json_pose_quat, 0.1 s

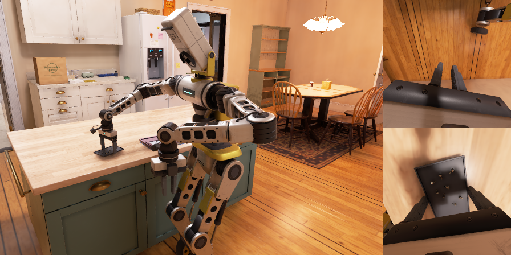R 404 -432 26, 0 0 -100, 44 -90 0, 96. L 360 325 142, 0 0 -100, -100 9 0, 21. Base. Camera 687 1057 620, -47 -83 -30, -87 49 2
{"right": {"position": [0.404, -0.432, 0.026], "rotation": [0.000, -0.974, -0.226, 0.000], "gripper": 0.096}, "left": {"position": [0.360, 0.325, 0.142], "rotation": [0.002, -0.673, 0.739, -0.001], "gripper": 0.021}, "base": [0.000, 0.000, 0.000]}

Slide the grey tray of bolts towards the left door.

{"right": {"position": [0.374, -0.404, 0.028], "gripper": 0.086}, "left": {"position": [0.360, 0.326, 0.141], "rotation": [0.002, -0.673, 0.739, -0.002]}}
